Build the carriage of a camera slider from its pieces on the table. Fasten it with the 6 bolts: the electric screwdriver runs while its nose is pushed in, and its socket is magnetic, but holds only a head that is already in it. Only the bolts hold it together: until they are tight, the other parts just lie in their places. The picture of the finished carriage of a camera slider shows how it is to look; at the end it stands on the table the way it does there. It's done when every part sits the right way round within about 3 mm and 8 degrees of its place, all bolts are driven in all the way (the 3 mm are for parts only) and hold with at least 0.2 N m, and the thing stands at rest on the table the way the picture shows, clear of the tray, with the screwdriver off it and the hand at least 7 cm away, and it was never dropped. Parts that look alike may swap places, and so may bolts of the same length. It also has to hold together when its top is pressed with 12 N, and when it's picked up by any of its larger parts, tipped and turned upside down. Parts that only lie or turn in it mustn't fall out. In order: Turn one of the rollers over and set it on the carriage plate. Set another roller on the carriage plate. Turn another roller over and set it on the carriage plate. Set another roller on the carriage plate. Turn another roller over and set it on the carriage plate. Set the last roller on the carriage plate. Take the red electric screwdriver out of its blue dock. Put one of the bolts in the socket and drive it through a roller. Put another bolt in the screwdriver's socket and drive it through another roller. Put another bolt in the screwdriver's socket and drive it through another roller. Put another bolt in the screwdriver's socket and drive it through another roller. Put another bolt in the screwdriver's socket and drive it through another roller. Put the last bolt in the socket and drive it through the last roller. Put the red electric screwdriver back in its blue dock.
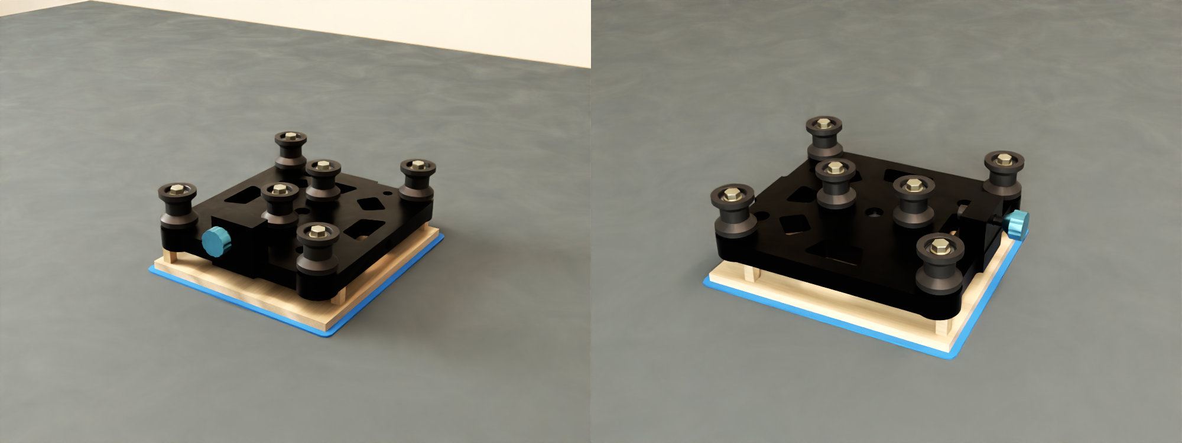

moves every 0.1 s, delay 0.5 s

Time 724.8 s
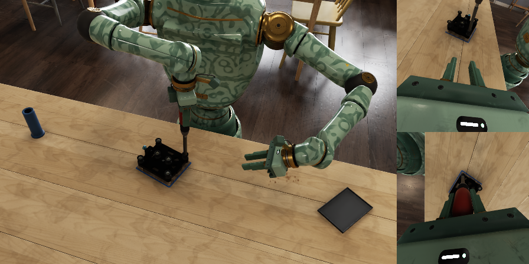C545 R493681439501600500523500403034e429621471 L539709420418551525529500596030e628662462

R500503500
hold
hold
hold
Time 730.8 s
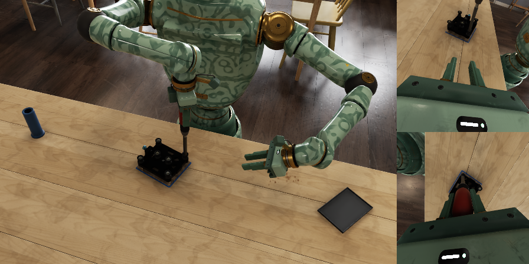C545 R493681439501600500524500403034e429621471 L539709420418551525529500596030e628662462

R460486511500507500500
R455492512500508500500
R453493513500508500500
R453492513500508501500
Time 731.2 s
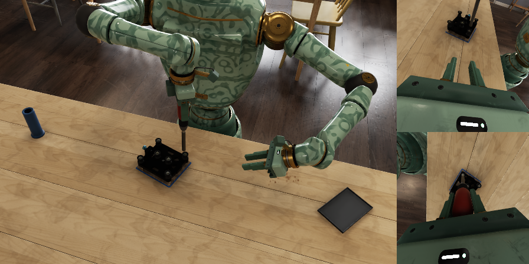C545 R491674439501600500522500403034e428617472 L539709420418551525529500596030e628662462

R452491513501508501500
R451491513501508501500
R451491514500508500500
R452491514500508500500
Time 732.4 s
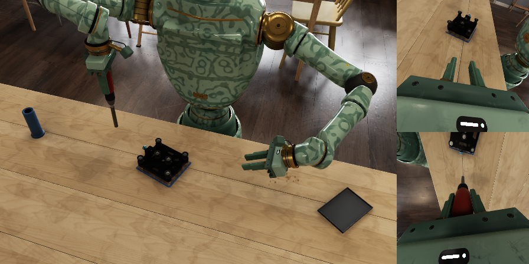C545 R434662453502600500489500401034e389614507 L539709420418551525529500596030e628662462

R452492513500509501500
R453492513500508500500
R453493513501508500500
R451494512501508501500
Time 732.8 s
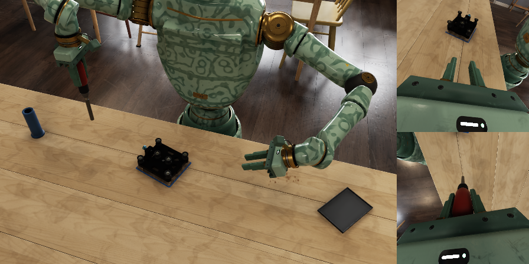C545 R413659458502600499478500403034e382615520 L539709420418551525529500596030e628662462

R450494512500507501500
R450495513500506501500
R451496514500505501500
R454498513
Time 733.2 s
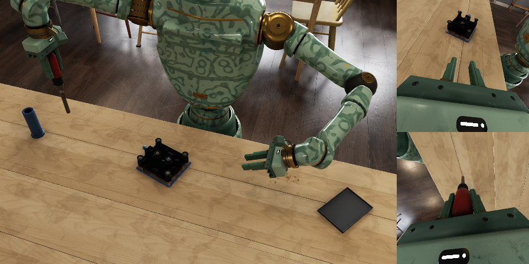C545 R393657463502600499466500406034e379617531 L539709420418551525529500596030e628662462

R458501512
R469509510
R484518506
R495525502
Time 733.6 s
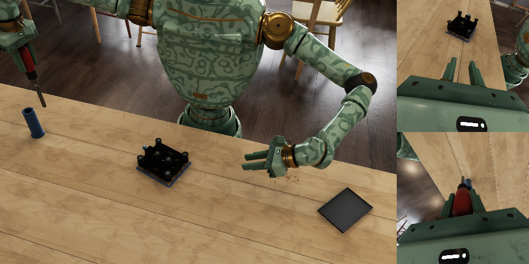C545 R372655467502600499457500410034e378618536 L539709420418551525529500596030e628662462

R499527500
R499531500
R499536501
R500538501
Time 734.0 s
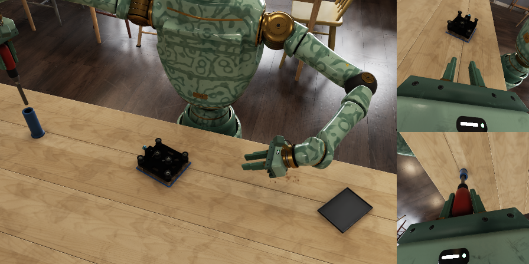C545 R357658471502600499455500411034e377620538 L539709420418551525529500596030e628662462

R501537502
R501529501
R501519501
R501509500
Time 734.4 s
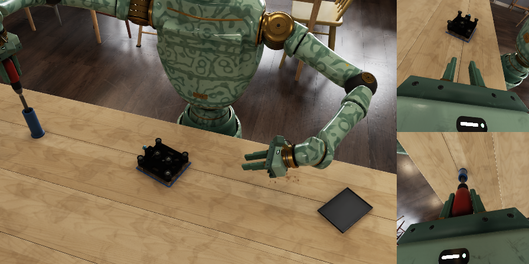C545 R356671471501600499455500410034e375625539 L539709420418551525529500596030e628662462

hold
hold
hold
R500499501
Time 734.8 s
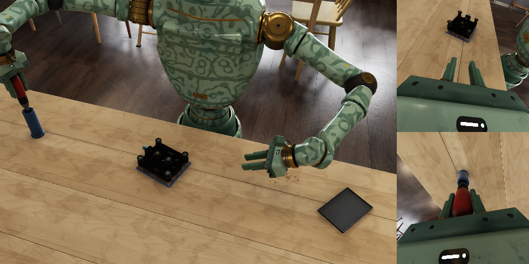C545 R356686472501600499455500410034e374632541 L539709420418551525529500596030e628662462

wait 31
R500501500
R500503500
R500504500
R499503500
R499503500
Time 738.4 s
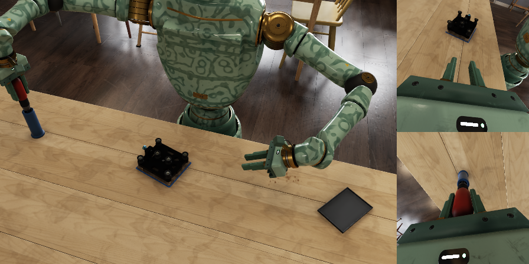C545 R356687472501600499455500410034e374632541 L539709420418551525529500596030e628662462

R500503500
R501504500
R500503501
R500501501
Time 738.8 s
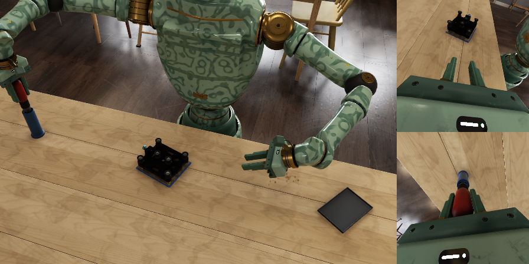C545 R356689471501600499455500410034e374633541 L539709420418551525529500596030e628662462

hold
hold
R499500500
hold
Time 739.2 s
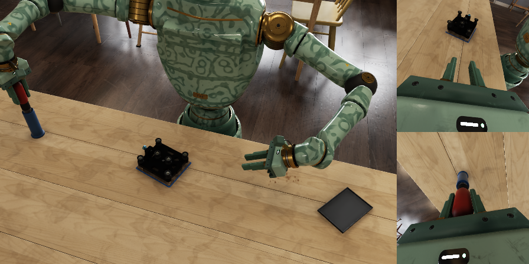C545 R356691471501600499455500410034e374633541 L539709420418551525529500596030e628662462

R500499501
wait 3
R499498500
hold
hold
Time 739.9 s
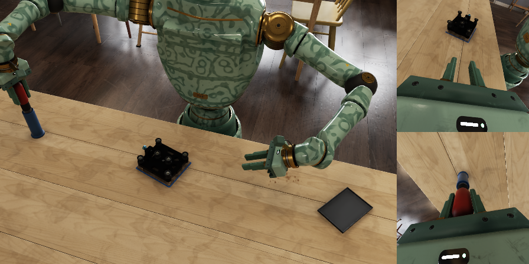C545 R356692471502600499455500410034e374634541 L539709420418551525529500596030e628662462

hold
R499499501500500501524
hold
hold
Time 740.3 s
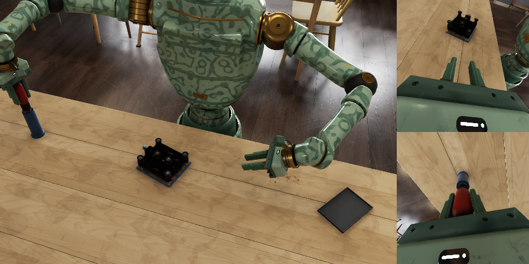C545 R356692471502600499455500411034e374634541 L539709420418551525529500596030e628662462

hold
hold
hold
R500498500
R501492500
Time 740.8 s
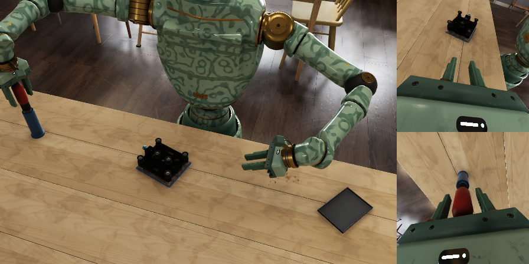C545 R356691472501600499455500411058e374634541 L539709420418551525529500596030e628662462

R501482501
R501470502
R501460501
R501457501
R501459501
R500469500
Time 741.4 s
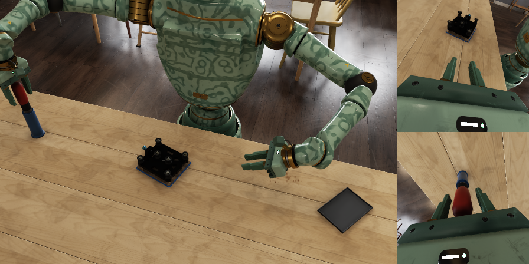C545 R356689471501600499455500411058e374633541 L539709420418551525529500596030e628662462

R499480500
R500491500
R500496500
hold
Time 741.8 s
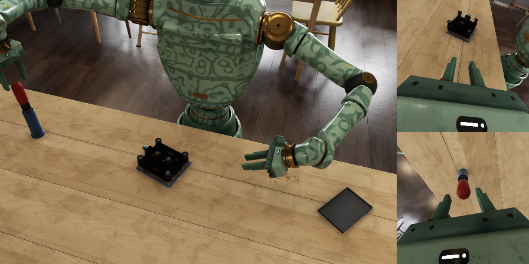C545 R356673472501600499455500410058e375629541 L539709420418551525529500596030e628662462

hold
hold
hold
hold
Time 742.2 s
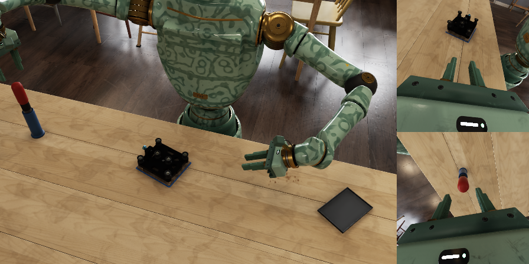C545 R356666472501600499455500410058e376625539 L539709420418551525529500596030e628662462

hold
hold
hold
hold
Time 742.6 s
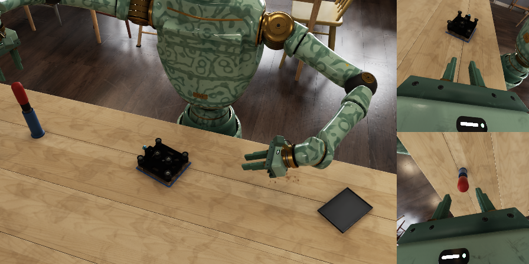C545 R356665472501600499455500410058e376625539 L539709420418551525529500596030e628662462

hold
hold
hold
hold
